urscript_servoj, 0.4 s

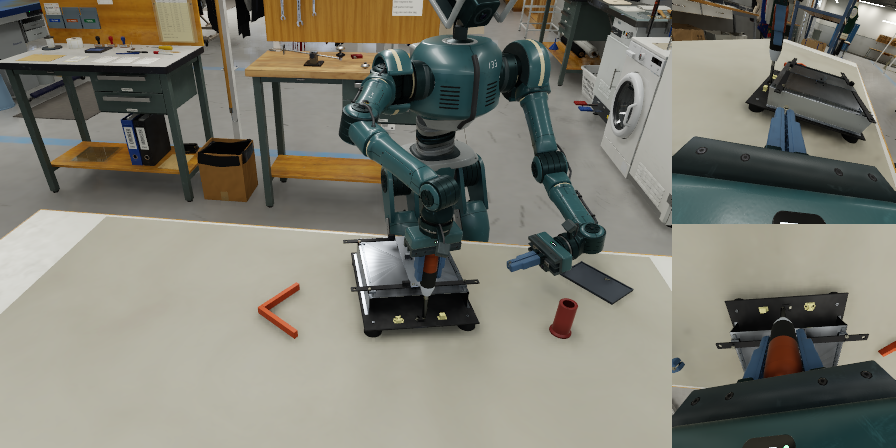R joints 88 34 -99 55 -84 84 20, 589 -303 159, -6 0 -100, 0 -100 0, 34. L joints 40 -2 -18 45 89 -75 87, 551 -60 106, 0 -98 -21, -100 0 0, 2. Torso joints 411. Base. Camera 1366 -694 822, -82 19 -53, 24 97 -2
servoj([1.5386, 0.5961, -1.7361, 0.9538, -1.4620, 1.4638, 0.3479]) # right
rq_move(176) # right
servoj([0.6994, -0.0337, -0.3148, 0.7776, 1.5596, -1.3120, 1.5126]) # left
rq_move(251) # left
set_torso([0.411])
set_base([0.000, 0.000, 0.0000])

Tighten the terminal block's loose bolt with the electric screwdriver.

servoj([1.5396, 0.5935, -1.7349, 0.9475, -1.4610, 1.4663, 0.3441]) # right
rq_move(255) # right
servoj([0.6985, -0.0334, -0.3149, 0.7794, 1.5596, -1.3121, 1.5131]) # left
rq_move(255) # left
set_base([0.000, 0.000, -0.0005])
